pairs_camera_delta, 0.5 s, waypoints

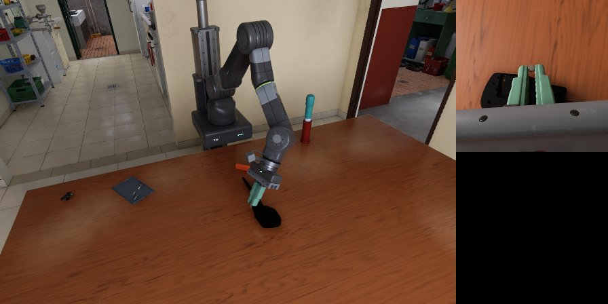R 83 162 908, -37 91 20, -54 -38 75, 8. Base. Camera 703, -4 -84 -55

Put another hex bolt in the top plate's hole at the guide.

position x=+20 y=+15 z=+4 rotation rx=-1.2 ry=-2.4 rz=+2.0 grip=-8 | base forward=+0 left=+0 turn_left=+0.0
